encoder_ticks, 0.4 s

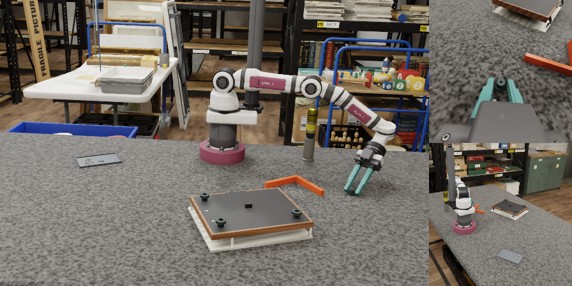R joints -76 83 39 -76 106 97, 273 420 15, 59 -49 -64, -64 -76 0, 27. Camera 1596 27 608, -94 -3 -33, -5 100 4
1181,2996,2490,1181,3249,3156,27

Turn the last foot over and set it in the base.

1182,2963,2525,1188,3240,3164,20
